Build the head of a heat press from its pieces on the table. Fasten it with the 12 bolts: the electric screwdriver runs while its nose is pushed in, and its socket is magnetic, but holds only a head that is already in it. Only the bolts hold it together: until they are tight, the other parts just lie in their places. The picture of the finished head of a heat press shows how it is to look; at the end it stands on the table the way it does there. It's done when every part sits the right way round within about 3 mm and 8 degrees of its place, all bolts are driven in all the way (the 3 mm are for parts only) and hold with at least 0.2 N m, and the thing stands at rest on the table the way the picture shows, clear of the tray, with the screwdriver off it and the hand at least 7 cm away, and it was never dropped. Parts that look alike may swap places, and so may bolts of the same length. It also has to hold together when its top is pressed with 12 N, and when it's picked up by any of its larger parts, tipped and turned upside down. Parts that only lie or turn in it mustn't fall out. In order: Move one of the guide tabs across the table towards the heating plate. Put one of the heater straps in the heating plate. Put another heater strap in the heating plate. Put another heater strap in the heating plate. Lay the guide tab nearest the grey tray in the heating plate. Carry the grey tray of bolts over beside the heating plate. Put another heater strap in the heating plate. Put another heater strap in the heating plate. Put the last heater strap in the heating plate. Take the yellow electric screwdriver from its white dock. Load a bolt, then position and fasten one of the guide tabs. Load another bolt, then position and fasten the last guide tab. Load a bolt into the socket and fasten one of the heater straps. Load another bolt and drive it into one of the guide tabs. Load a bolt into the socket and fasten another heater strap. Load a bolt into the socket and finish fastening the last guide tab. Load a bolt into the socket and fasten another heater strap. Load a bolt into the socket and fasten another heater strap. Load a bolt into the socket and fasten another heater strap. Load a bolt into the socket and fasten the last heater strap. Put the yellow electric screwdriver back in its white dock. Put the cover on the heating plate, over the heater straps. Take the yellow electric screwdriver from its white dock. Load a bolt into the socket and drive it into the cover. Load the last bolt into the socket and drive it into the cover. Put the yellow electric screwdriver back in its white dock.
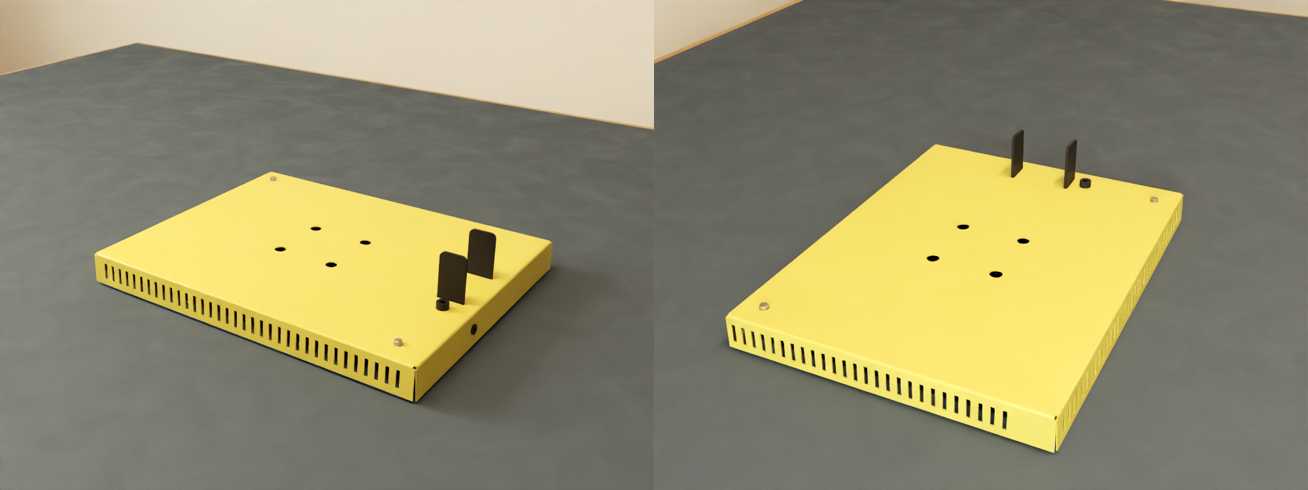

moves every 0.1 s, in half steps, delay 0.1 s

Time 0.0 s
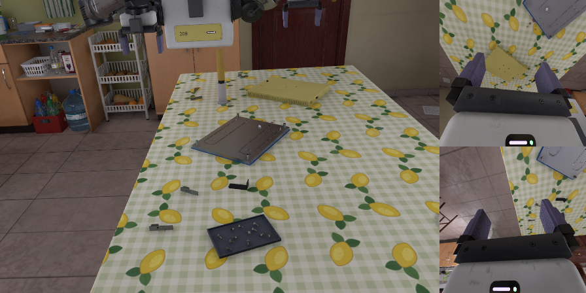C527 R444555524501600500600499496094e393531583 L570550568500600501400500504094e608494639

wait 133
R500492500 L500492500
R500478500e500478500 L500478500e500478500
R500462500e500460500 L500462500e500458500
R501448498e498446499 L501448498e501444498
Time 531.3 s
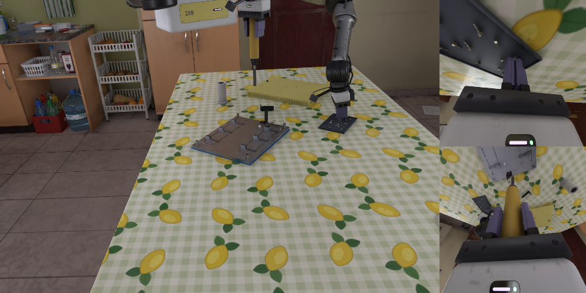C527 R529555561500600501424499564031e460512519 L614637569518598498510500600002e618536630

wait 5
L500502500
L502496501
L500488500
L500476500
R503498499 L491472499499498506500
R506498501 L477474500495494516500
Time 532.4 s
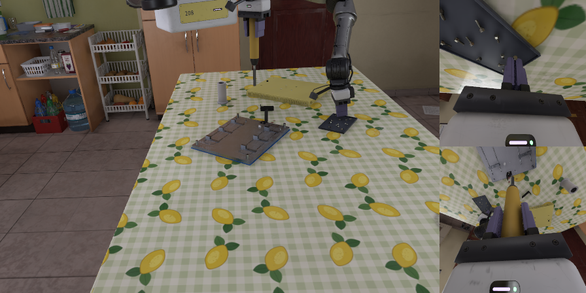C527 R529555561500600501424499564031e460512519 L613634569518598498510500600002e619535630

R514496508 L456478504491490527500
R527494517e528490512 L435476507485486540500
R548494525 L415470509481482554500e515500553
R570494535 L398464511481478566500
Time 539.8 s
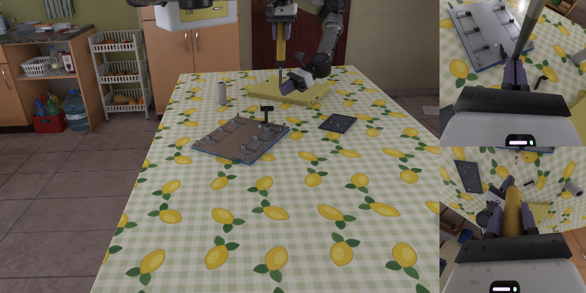C527 R554561575500600500405500533031e485515532 L555610575415540466463500593002e619551658

R501498498500474500500
R500498500500474500500
R500498500500474500500
R500498500501474498500
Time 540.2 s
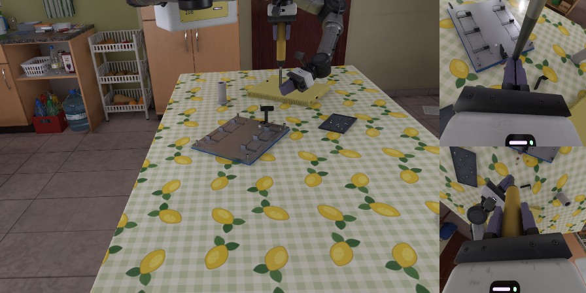C527 R554561574500600501401500511031e485515532 L555610575415541466463500593001e619551658

R500498500501474498500
R500498500500472500500
R500498500500472500500
R500498500500474500500
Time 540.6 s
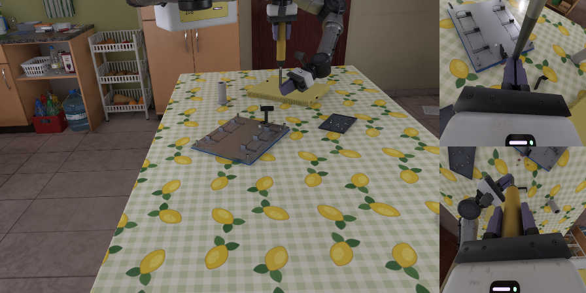C527 R554561574500600501400500494031e485515532 L555610575415541466463500593002e619551658

R500498500500474500500
R500498500500478500500
hold
hold
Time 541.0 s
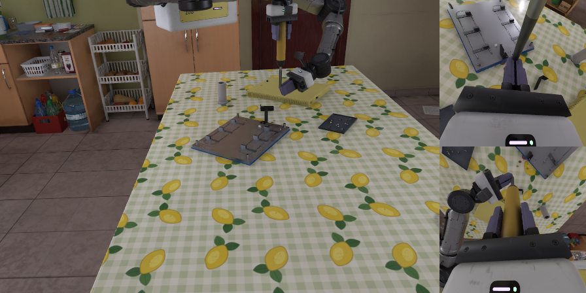C527 R554561574499600500403500475031e485516532 L555610575415540466463500593002e619551658

hold
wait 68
L500500500500500500514
L500500500500500500509
hold
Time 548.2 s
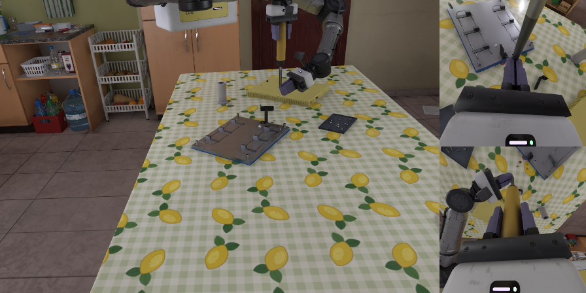C527 R554561574499600500404500473031e485516532 L555610575415540466463500593002e619551658

hold
hold
hold
R500496500
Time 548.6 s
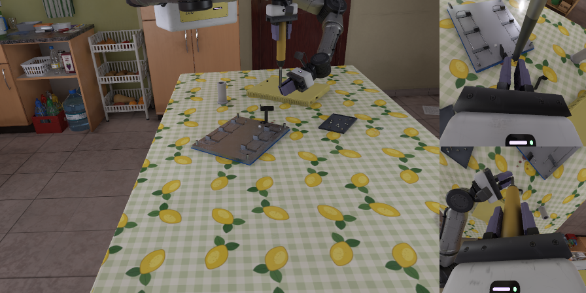C527 R554561574500600500404500473031e485516532 L555610575415540466463500593011e619551658

R500492500
R501486498 L504500500
R501478498 L514500504
R498474496 L521500508502500501500
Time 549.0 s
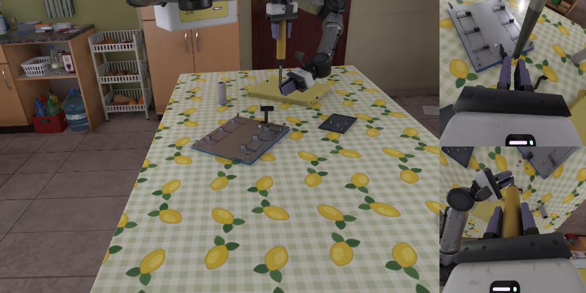C527 R554560574500600501404500473031e485515532 L556610575415540466463500593011e619551658

R491478492500502500500e488482493 L522500511506498501500
R478486482500506500500 L514500511517496503533
R463494468500510500500 L503502511531492507500e508484495
R448496455500514500500 L493504512545484511500
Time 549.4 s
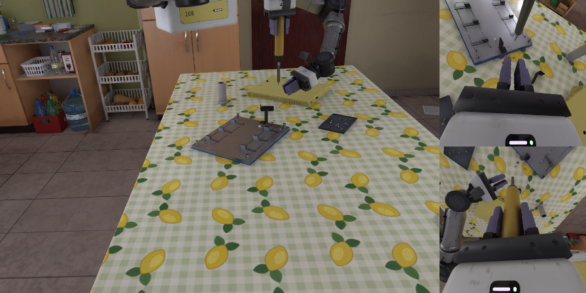C527 R551556572500600501403500475031e482513530 L559610577415542468461491592011e620551660

R434500444500518500500 L488508516562478514500
R422502436500522500500 L485510521575474515500e507472481
R418504431500522500500 L484510523583468513500
R417506429499522502500 L484510523586464512500
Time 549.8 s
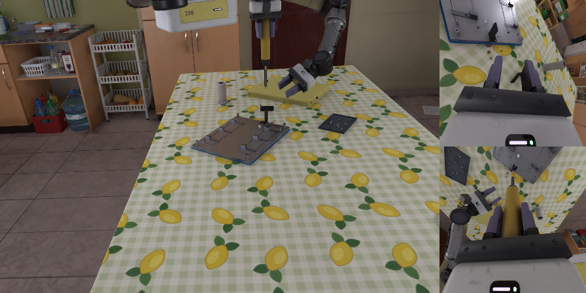C527 R536557560500600501401500489031e467513521 L557612581416547475450448569042e621546658

R417506429501522503500 L484512526587462511500
R415504428502524501500 L484512526588462509500
R417504429500524500500e395500481 L484510523586460508500e504482479
R418502431500522500500 L485510521586456505500
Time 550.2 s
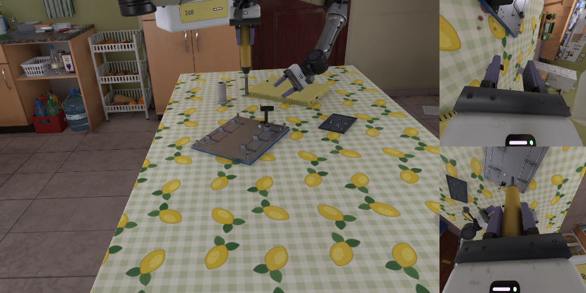C527 R519558545500600501400500506031e446514515 L554614587418555484444418510044e622540653

R418500434499522502500 L484510526585454502500e500488484
R419502432499522502500 L486508524584454500500e501490487
R417504429500522500500 L487510525585452498500
R416504426500522500500 L486508524584450497500e500488481
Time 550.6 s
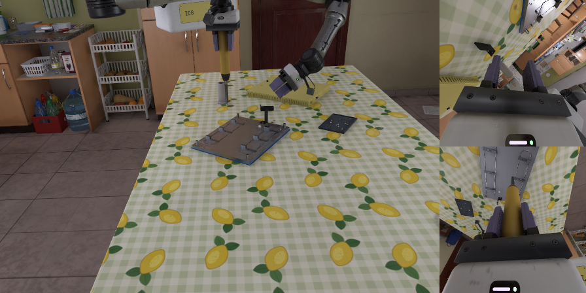C527 R501559531500600501402500522031e425515513 L550616592421561493452432444044e623537649

R419500425500524500500 L484506523579450494500e499494486
R420502428500524500500e414498518 L483512525574452493500e497502489
R421504434500522500500 L487516522563458492500e496506488
R427502439499520502500 L491522515550466491500e495512490
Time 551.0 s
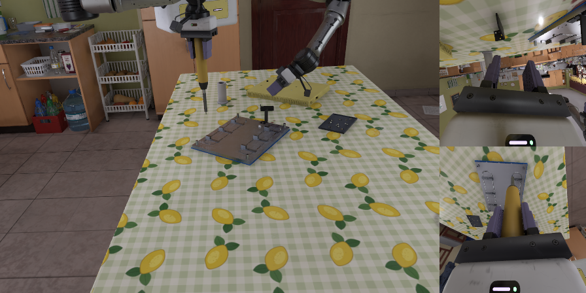C527 R484560516500600501407500538031e405516516 L547618597425566501478477405044e622536645

R438504451499516502500 L494530510535476493500
R453502465500512500500 L497528505521484496500
R470500477500508500500 L499522502510492499500
R485498486 L500512500
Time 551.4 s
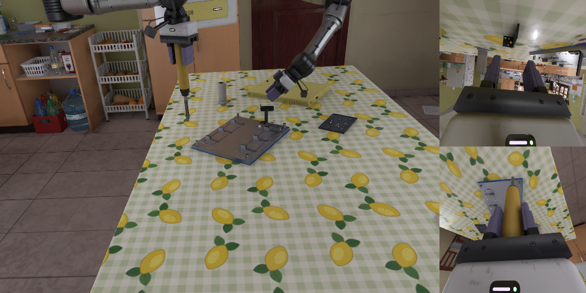C527 R472561506500600501412500547031e393516520 L546623599428569505493499400044e621538643

L500506500
hold
hold
R500498500
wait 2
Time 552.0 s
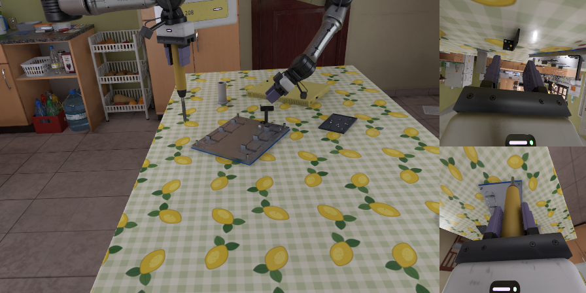C527 R471561505500600501412499548031e391516520 L546624599427569505493500400044e621539642

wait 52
L500502500500500500472
L500514500
L500524500
L498532499
L500530500
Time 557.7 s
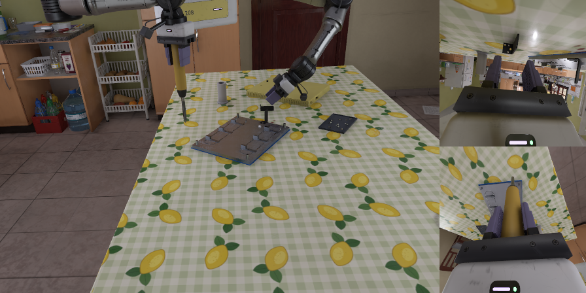C527 R471561505500600501412499548031e391516520 L546626599427569505493500400041e620541642

L500522500
L500512500
hold
hold
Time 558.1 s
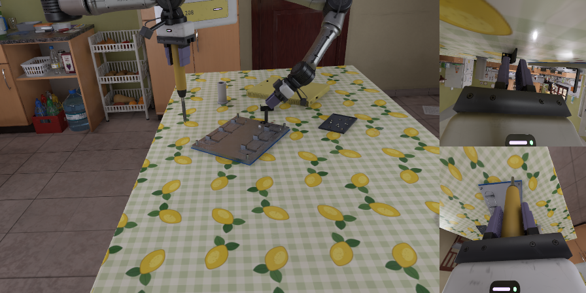C527 R471561505500600501412499548031e391516520 L545632599427569505493500400016e619545641

L500500500500500500484
hold
hold
hold
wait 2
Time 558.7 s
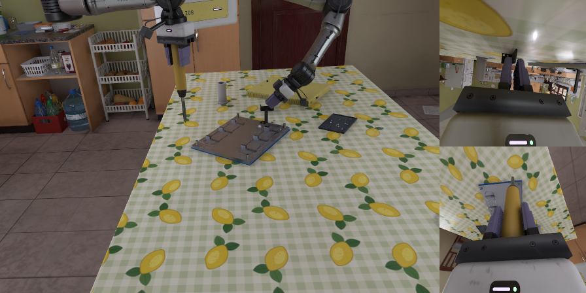C527 R471561505500600501412499548031e391516520 L545632599427569505493500400009e619545641

hold
hold
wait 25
L501498498
L499492497
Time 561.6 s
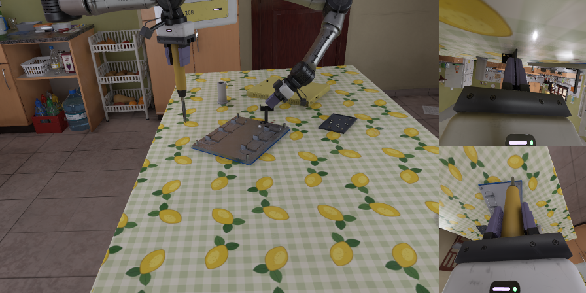C527 R471561505500600501412499548031e391516520 L545632599427569505493500400001e619545641

L499482497
L498470499
L499462497496502500500e510470503
L499466495485508498500
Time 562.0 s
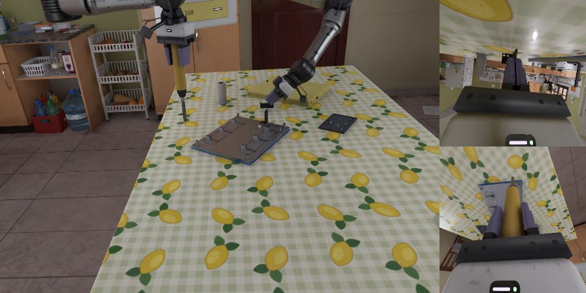C527 R471561505500600501412499548031e391516520 L545627599427569505493499400001e620542642

L496474488472516497500
L490484482458524496500
L485492475446532493500
L484494469436540487500
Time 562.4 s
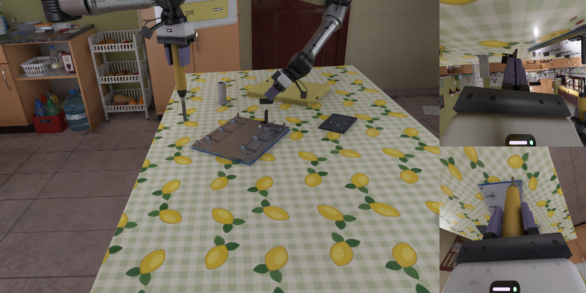C527 R471561505500600501412499548031e391516520 L544623596430571498480477405001e621539643

L481492465427546482500e498504492
L481492463425548478500
L480494464426548476500
L480492464427550470500
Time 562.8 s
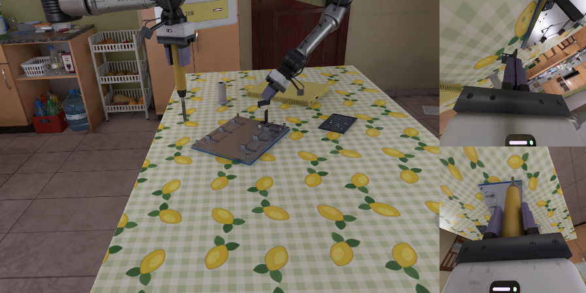C527 R471561505500600501412499548031e391517520 L540622589436575482447440440001e621540641

L481494465429550466500
L481494465431550463500
L483496466434550458500
L484492465436550454500
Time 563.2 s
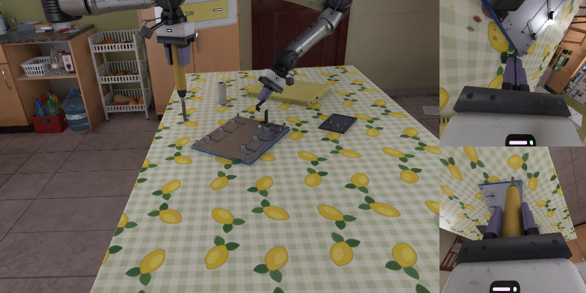C527 R471561505500600501412499548031e391517520 L536621582445576465419441497001e619544640

L485494463440548452500
L486496466446544453500
L486502473455536459500
L489512479466528468500
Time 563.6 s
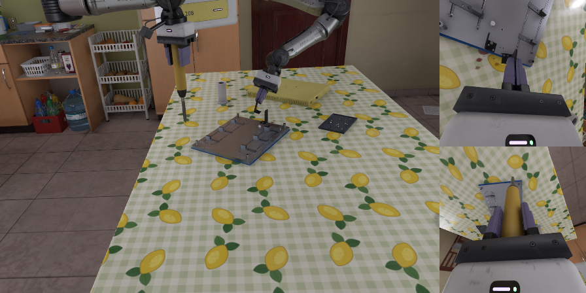C527 R471561505500600501412499548031e391517520 L533620575457575450413478544001e616550638

L494520487477520477500
L498524492488510486500
L500524496495504492500
L501520498
